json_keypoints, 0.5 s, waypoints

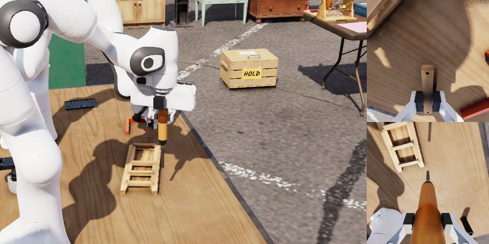R 450 -169 296, 0 1 -100, 87 -49 0, 34. L 509 245 63, 0 0 -100, -60 80 0, 10. Camera 111 -1511 940, 26 86 -43, 96 -28 2
{"right": {"points": [449.7, -170.2, 416.5, 426.1, -155.9, 296.6, 473.7, -182.4, 296.4]}, "left": {"points": [508.3, 244.5, 183.0, 499.7, 257.0, 63.0, 518.0, 232.6, 63.1]}}

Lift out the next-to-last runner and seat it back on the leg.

{"right": {"points": [449.8, -170.2, 417.4, 441.2, -164.2, 297.5, 458.6, -174.0, 297.4]}, "left": {"points": [474.0, 168.5, 233.7, 475.0, 180.0, 113.5, 480.8, 154.8, 114.0]}}
